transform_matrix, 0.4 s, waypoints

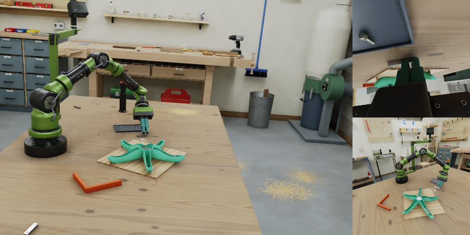R 392 257 24, 22 -67 -71, 95 31 0, 6. Camera 527 -1404 626, 1 95 -30, 100 2 7
matrix: -0.220 0.951 0.216 0.392 0.676 0.308 -0.669 0.257 -0.703 -0.001 -0.711 0.024; gripper: 0.006

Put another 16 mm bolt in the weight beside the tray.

matrix: -0.220 0.951 0.216 0.392 0.677 0.308 -0.669 0.257 -0.703 -0.001 -0.711 0.021; gripper: 0.000
